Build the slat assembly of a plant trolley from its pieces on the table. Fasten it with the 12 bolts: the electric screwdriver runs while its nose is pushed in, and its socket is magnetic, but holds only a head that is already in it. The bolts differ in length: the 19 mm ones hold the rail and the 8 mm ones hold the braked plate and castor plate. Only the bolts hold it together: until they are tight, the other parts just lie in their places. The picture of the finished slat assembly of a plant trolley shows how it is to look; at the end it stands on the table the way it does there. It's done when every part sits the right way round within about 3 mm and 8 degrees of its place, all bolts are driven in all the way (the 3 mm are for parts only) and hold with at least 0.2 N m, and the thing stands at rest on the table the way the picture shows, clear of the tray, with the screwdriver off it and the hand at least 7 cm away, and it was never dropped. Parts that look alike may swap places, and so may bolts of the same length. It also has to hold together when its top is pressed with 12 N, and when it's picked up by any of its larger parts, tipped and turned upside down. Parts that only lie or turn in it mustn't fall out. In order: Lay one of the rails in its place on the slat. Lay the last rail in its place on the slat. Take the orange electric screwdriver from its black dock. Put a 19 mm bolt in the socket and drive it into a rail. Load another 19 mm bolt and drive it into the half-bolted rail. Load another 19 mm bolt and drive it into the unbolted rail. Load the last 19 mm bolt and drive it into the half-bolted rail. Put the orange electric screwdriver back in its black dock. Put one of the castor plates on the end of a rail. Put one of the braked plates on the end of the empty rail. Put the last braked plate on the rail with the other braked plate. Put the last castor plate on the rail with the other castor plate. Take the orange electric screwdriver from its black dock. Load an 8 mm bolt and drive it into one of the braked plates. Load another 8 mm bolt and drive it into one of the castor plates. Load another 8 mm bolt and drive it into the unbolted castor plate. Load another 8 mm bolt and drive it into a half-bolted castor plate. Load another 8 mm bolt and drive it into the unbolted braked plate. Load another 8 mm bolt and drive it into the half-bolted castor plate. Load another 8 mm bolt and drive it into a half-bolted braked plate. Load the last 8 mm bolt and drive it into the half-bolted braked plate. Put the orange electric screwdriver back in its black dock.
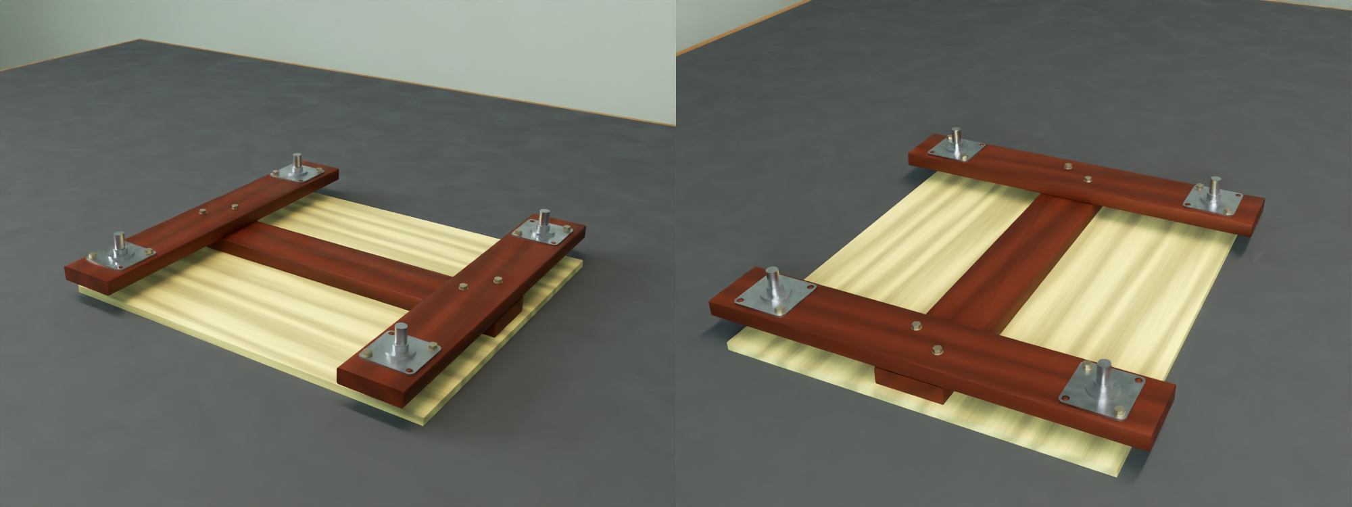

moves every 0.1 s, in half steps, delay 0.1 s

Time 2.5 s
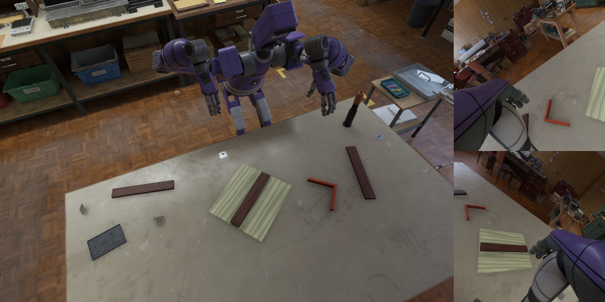C553 R477689459500600500537500407096t515488623i521606624m504606625r487607622e417679521 L583686448500600500463500593096t515512623i521394624m504394625r487393622e621683507

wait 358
R500496500 L500496500
R500484500e500500487 L498482501
R499468503e498490479 L499466503e496468505
R499454503e497472481 L499450503
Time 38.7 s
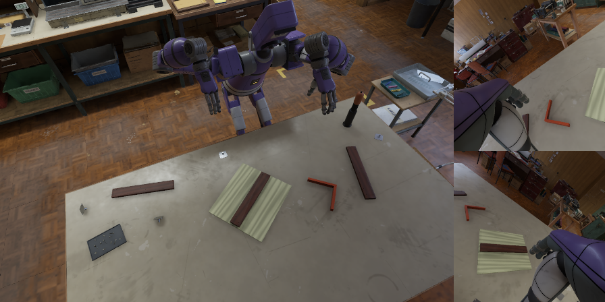C553 R478687459500600499537499407096t515488623i521606624m504606625r487607622e417679520 L583683448500600500463500593096t515512623i521394624m504394625r487393622e621682507

R500444500e498456488 L500444500
R500442500e498450492 L500444500
R500444500e497448495 L500446500
R500456500e495456496 L500458500
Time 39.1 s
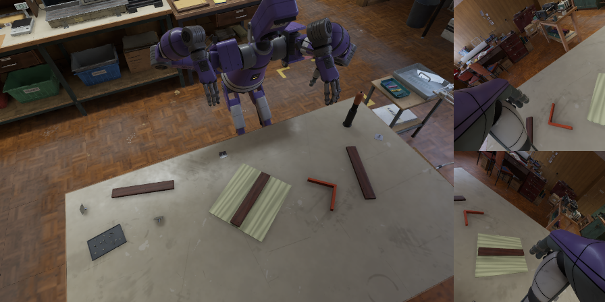C553 R477675459500600499537500407096t515488623i521606624m504606625r487607622e417671517 L583671448500600500463500593096t515512623i521394624m504394625r487393622e619671509

R501470497e495468494 L501470497e496476497
L503490496
R501500497
hold
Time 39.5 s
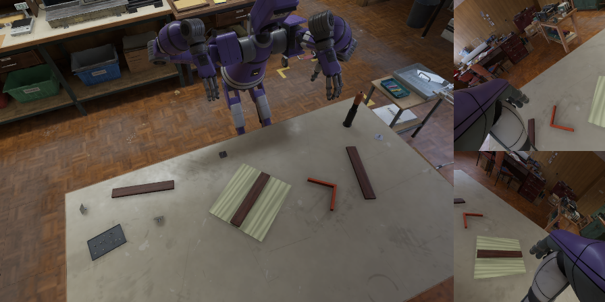C553 R477670459500600500537500407096t515488623i521606624m504606625r487607622e417664516 L583667448500600500463500593096t515512623i521394624m504394625r487393622e618665509

hold
hold
hold
hold
hold
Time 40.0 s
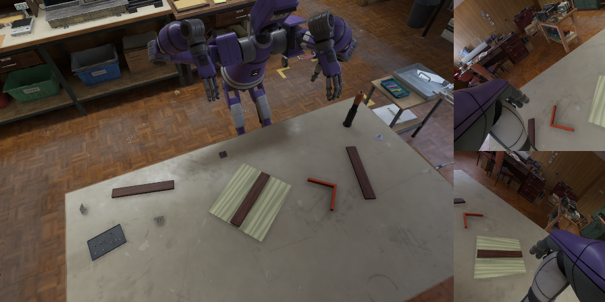C553 R477670459500600500537500407096t515488623i521606624m504606625r487607622e417664516 L583666448500600500463500593096t515512623i521394624m504394625r487393622e618665509

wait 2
R502500499
R506500499502502495500
R512502501503504489500
R518504500507504483500
R525506500511506478500e498508496
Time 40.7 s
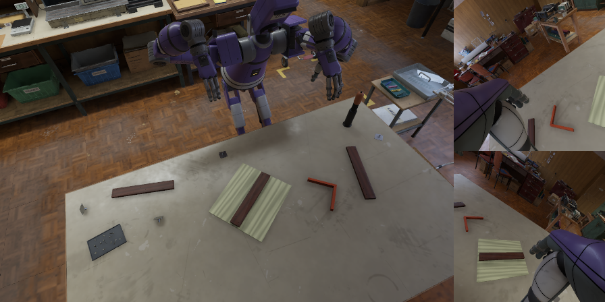C553 R479670459505600501535499406096t515488623i521606624m504606625r487607622e417665516 L583666448500600500463500593096t515512623i521394624m504394625r487393622e618665509

R532506501515510472500
R539506502518512466500e499514494 L500500500
R544504502522512459500
R548500502526516455500e499520489
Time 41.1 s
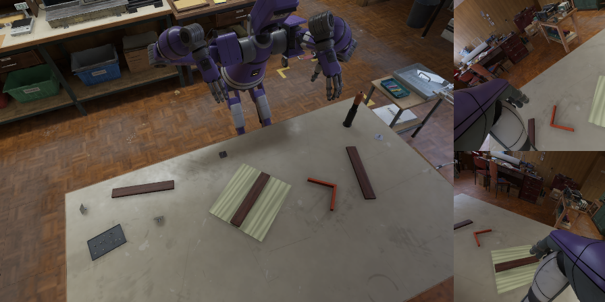C553 R488671459528595512528503404096t515488623i521606624m504606625r487607622e417667514 L583667448500600500463500593096t515512623i521394624m504394625r487393622e618665509

R553496502533518451500
R558490503539520446500e500522487
R560486502547520444500
R557478501553522443500e503528480
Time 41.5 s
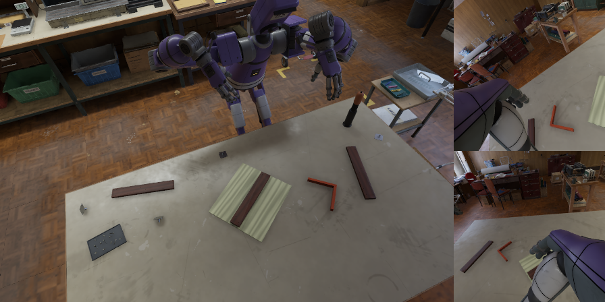C553 R499670460559577526520517404096t515488623i521606624m504606625r487607622e417671511 L583666448500600500463500593096t515512623i521394624m504394625r487393622e618665509

R555472498561522441500e504532478
R554464496571522438500
R551460489580522438500
R545460483586522439500
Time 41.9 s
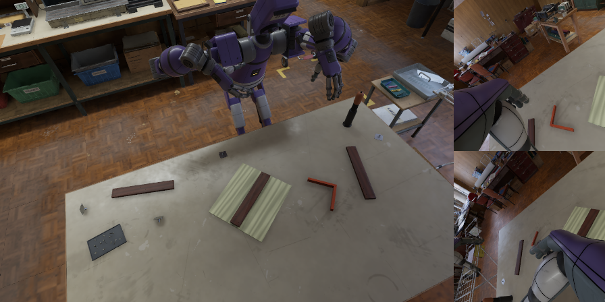C553 R514661461590520538522555419096t515488623i521606624m504606625r487607622e418677507 L583666448500600500463500593096t515512623i521394624m504394625r487393622e618665509

R541458474594520442500e511534474
R534460466601516442500e514536470
R530464457608512443500e515532469
R525474453613506448500e515528472
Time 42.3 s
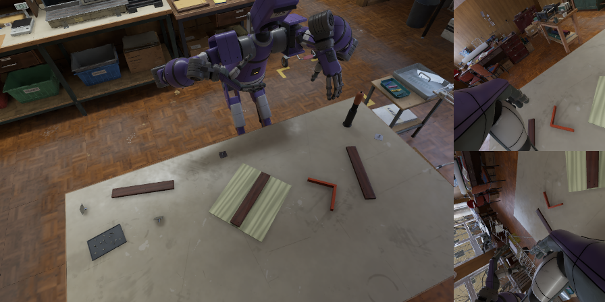C553 R522650454589458517545583467096t515488623i521606624m504606625r487607622e420684501 L583666448500600500463500593096t515512623i521394624m504394625r487393622e619664509

R522478448620502448500
R522490443622498454500e519524472
R525504440623494455500
R529518439628490455500
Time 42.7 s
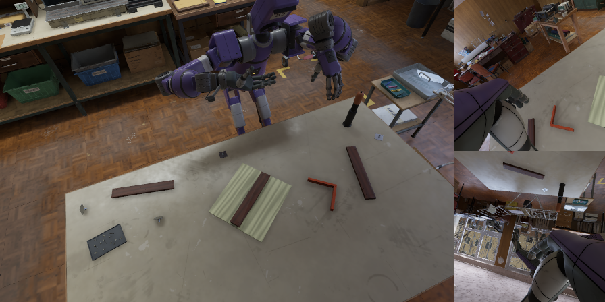C553 R526645440568436465573559534096t515488623i521606624m504606625r487607622e424690495 L583666448500600500463500593096t515512623i521394624m504394625r487393622e618665509

R533532442629486457500
R535536443631484456500
R537532437633488448500
R534524432626498447500
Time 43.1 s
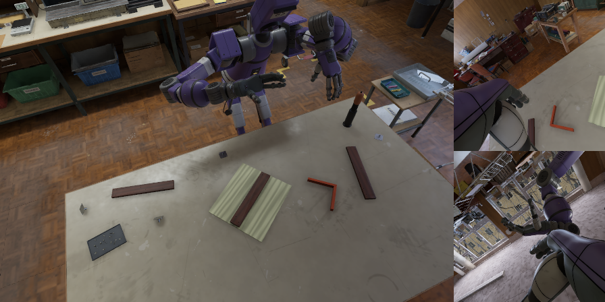C553 R533653426557472423575480563096t515488623i521606624m504606625r487607622e429695488 L583667448500600500463500593096t515512623i521394624m504394625r487393622e619665509

R533526433612506455500e538508460
R535538446600508467500
R543560462599504477500e542508464
R546568480595504486500
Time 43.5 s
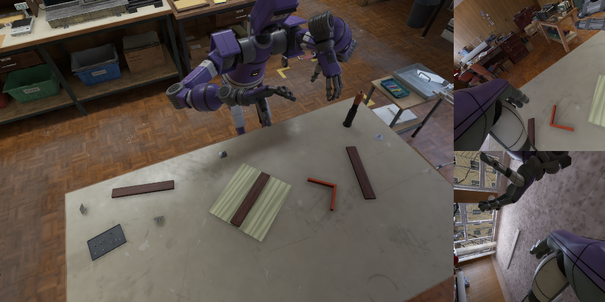C553 R540663412553524418560422516096t515488623i521606624m504606625r487607622e437697480 L583667448500600500463500593096t515512623i521394624m504394625r487393622e618666509

R541584492588506499500
R520582494574512511500e529496478
R494574492560516520500
R478570496552518525500
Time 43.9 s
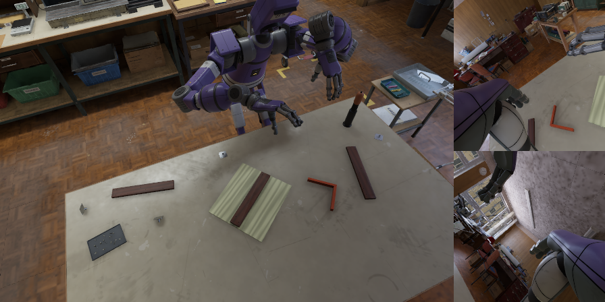C553 R547682411547567443560428465096t515488623i521606624m504606625r487607622e445697474 L583667448500600500463500593096t515512623i521394624m504394625r487393622e618665509

R472564503545516526500e513492491
R472560510543514527500
R473552517538512525500
R473544521534510525500
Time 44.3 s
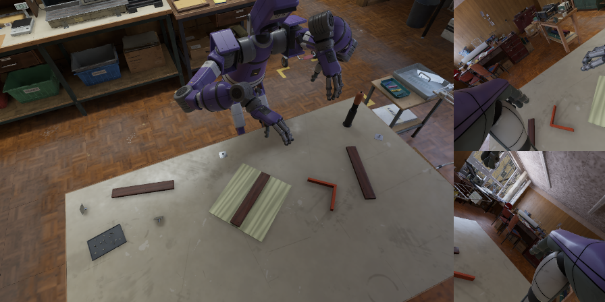C553 R540696413527590466565457438096t515488623i521606624m504606625r487607622e448695472 L583666448500600500463500593096t515512623i521394624m504394625r487393622e618665509

R472538524531508524500
R475532525529506521500
R479524525525504518500
R481520524520502517500e511500494
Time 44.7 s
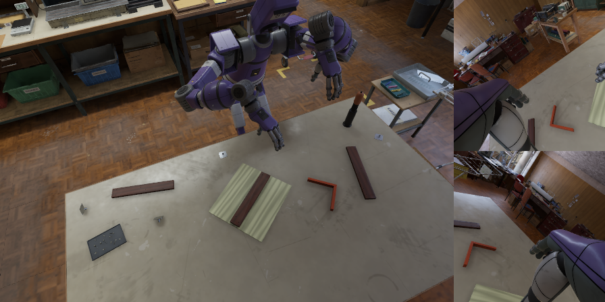C553 R534704419510599486566483427096t515488623i521606624m504606625r487607622e449693471 L583666448500600500463500593096t515512623i521394624m504394625r487393622e618665509

R483514520516502514500
R486510516515502510500
R489508510511500508500
R495506507505500506500
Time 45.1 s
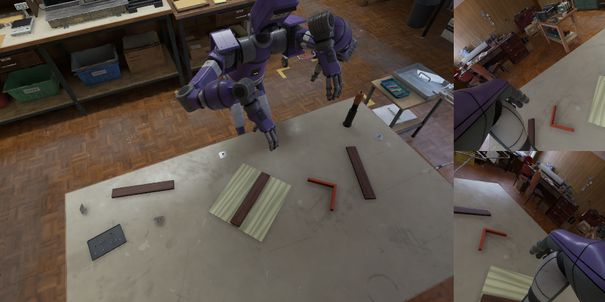C553 R530707424501600498566498425096t515488623i521606624m504606625r487607622e451692470 L583666448500600500463500593096t515512623i521394624m504394625r487393622e618665509

R497502504
hold
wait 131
B500499500
B499495500
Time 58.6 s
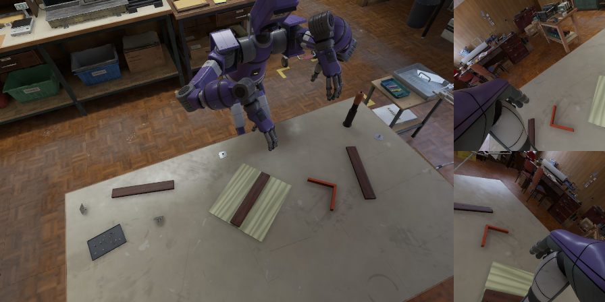C553 R529708425499600500566500425096t515488623i521606624m504606625r487607622e451692470 L583666448500600500463500593096t515512623i521394624m504394625r487393622e618665509

B497489500
B495482500
B493477500
B492472500
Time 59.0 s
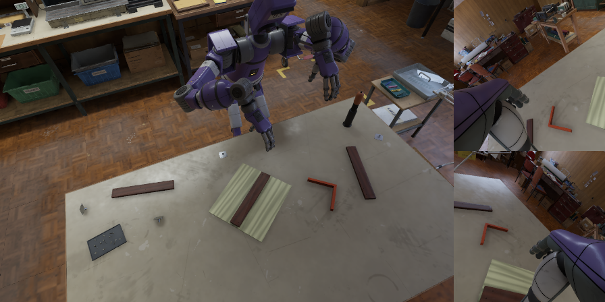C553 R525708424499600500566500425096t515488623i521606624m504606625r487607622e447692469 L579667447500600500463500593096t515512623i521394624m504394625r487393622e614665509

B491469500
B491466500
B490465500
B490464500
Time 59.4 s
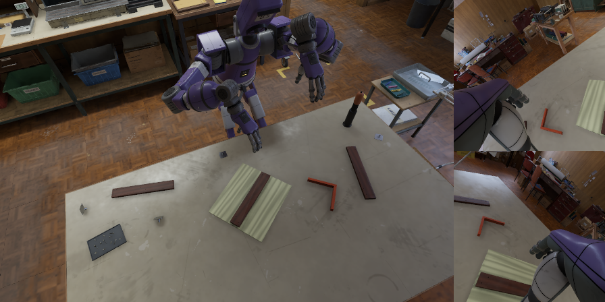C553 R512708423499600500566500425096t515488623i521606624m504606625r487607622e434692468 L565666446500600500463500593096t515512623i521394624m504394625r487393622e601665507

B490464500
B490465500
B491468500
B492471500
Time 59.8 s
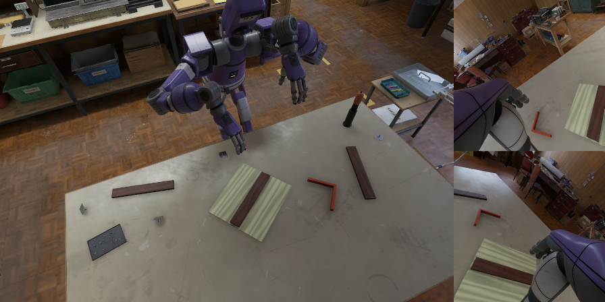C553 R496708421499600500566500425096t515488623i521606624m504606625r487607622e418692466 L549666444500600500463500593096t515512623i521394624m504394625r487393622e585665506

B493476500
B494480500
B496485500
B498491500
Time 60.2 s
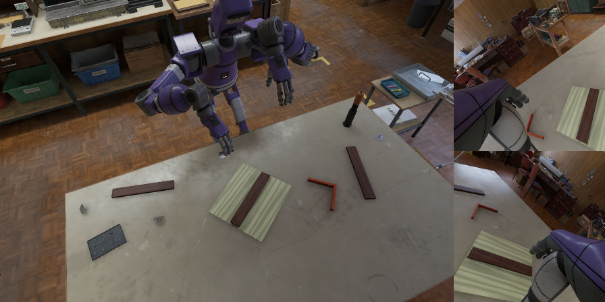C553 R484708420499600500566500425096t515488623i521606624m504606625r487607622e406692465 L538666443500600500463500593096t515512623i521394624m504394625r487393622e573665505

hold
hold
hold
hold
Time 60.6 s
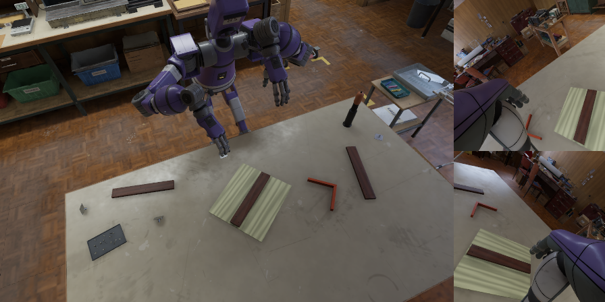C553 R482708419499600500566500425096t515488623i521606624m504606625r487607622e404692465 L536666443500600500463500593096t515512623i521394624m504394625r487393622e571665504

hold
hold
hold
hold
hold
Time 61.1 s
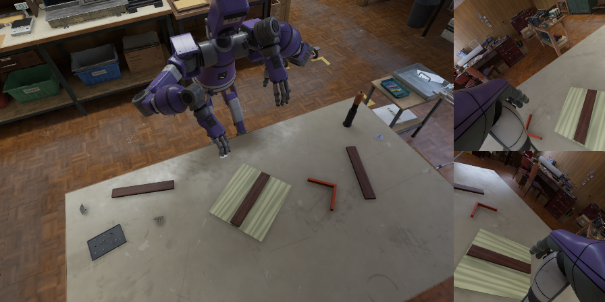C553 R482708420499600500566500425096t515488623i521606624m504606625r487607622e404692465 L536666443500600500463500593096t515512623i521394624m504394625r487393622e571665504

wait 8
R490504498500502500500
R480510497500504500500r500499500
R461520494500506500500t500505501i500497501m500498500
R443528491502508499500t500510503i500495502m500497501r500497500
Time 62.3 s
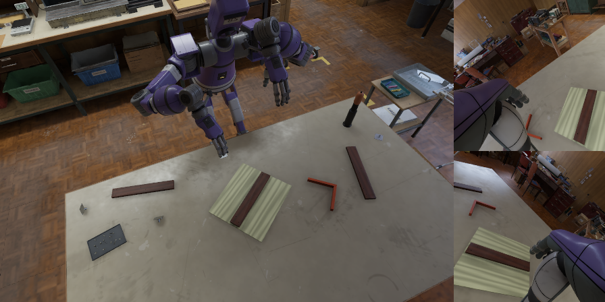C553 R479709419499600499565500424096t515488623i521606624m504606625r487606622e403692466 L536666443500600500463500593096t515512623i521394624m504394625r487393622e571665504

R424536488501512497500t500519504i500489503m500492501r500498500
R408542485501514497500t500499500i500498500m500498500r500498500
R400546482501516497500t500498499i500503499m500501499r500498500
R401546480502516499500t500501500i500504499m500502500r500497500
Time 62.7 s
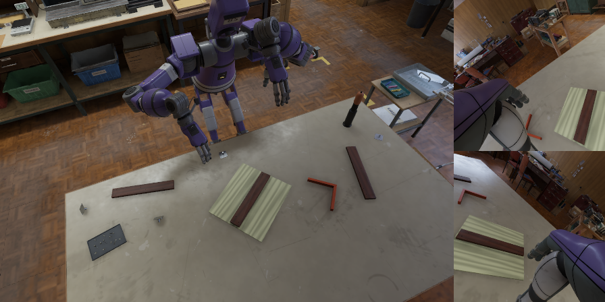C553 R462717416501600500558500418085t515499626i521595627m504601626r488604622e391694474 L536666443500600500463500593096t515512623i521394624m504394625r487393622e571665504

R402548481502516499500t500512501i500499500m500498500
R400550482499516498500t500516501i500494501m500496500r500497500
R399548485499516498500t501522500i500490501m500493500
R399546485502516499500t501516499r500497500
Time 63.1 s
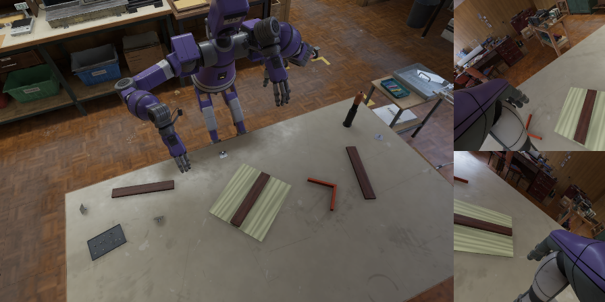C553 R441728413502600500548499412071t515509626i521590628m504600626r488600622e379692487 L536667443500600500463500593096t515512623i521394624m504394625r487393622e571665504

R402546486502516499500i500497499m500495500
R404548485501516497500t500499499i500500498m500493500r500497500
R401548484501516497500t499482499i500508497m500495500r500492500
R400546482500516500500t499483499i500506496m500495500r500491500
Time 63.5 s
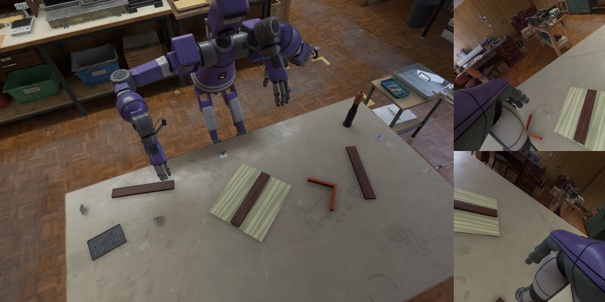C553 R420738410504600501537500407052t516520625i521582629m504592626r488597622e373687496 L536666443500600500463500593096t515512623i521394624m504394625r487393622e571665504

R405544482500516500500t499482499i500510498m500503500r500499500
R407544481502516499500t500492499i500505499m500502500r500502500
R410542484502514499500
R412540488499514498500t500501500i500499500m500499500r500499500
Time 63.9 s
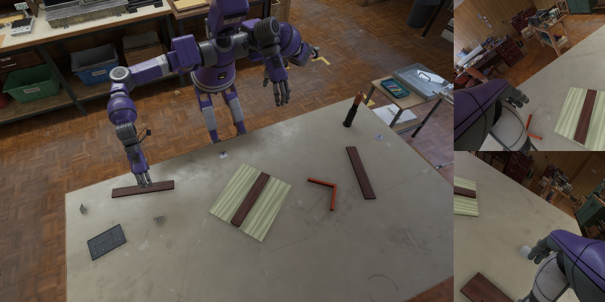C553 R399747406505600502526501403076t515501624i521592626m504592626r488593622e372686499 L536666443500600500463500593096t515512623i521394624m504394625r487393622e571665504

R417536489499514498500t500505500
R426530492500512500500t500509500i500496500m500497499r500498500
R441526490500510500500t500512500i500495500m500496499
R454522490500508500500t500498500i501500500m500499500
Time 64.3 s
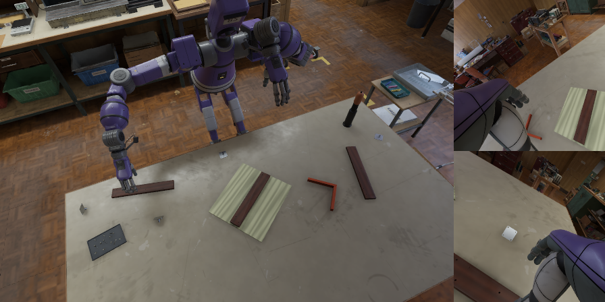C553 R384754404506600502518500402070t515506624i521591626m504591625r488592622e372687498 L536666443500600500463500593096t515512623i521394624m504394625r487393622e571665504

R470516495t500494500
R481508499i500502500
R491504500500502500500m500501500
hold
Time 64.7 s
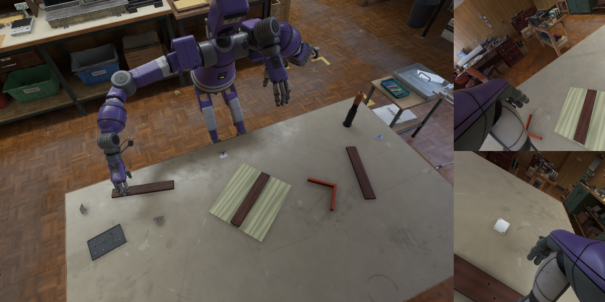C553 R377757403507600501515500401070t515505624i521590626m504590625r488591622e373689497 L536666443500600500463500593096t515512623i521394624m504394625r487393622e571665504

hold
hold
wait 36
R499508503
R498516505
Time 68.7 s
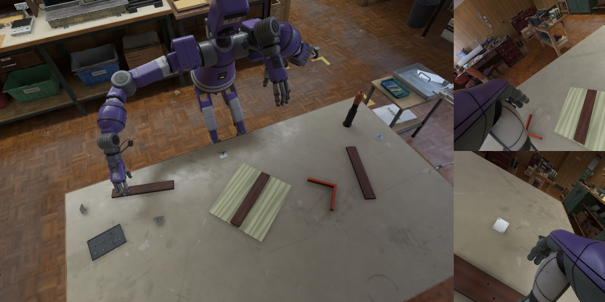C553 R376758403507600501514501401072t515504624i521590626m504590625r488591622e373689497 L536666443500600500463500593096t515512623i521394624m504394625r487393622e571665504

R501530511
R501542515
R502550517
R502548517
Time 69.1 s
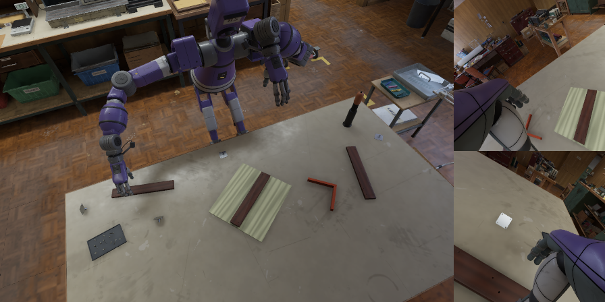C553 R376763405507600501514501401072t515504624i521590626m504590625r488591622e373690497 L536666443500600500463500593096t515512623i521394624m504394625r487393622e571665504

R502542512
R499536507
R498530501
R500530500
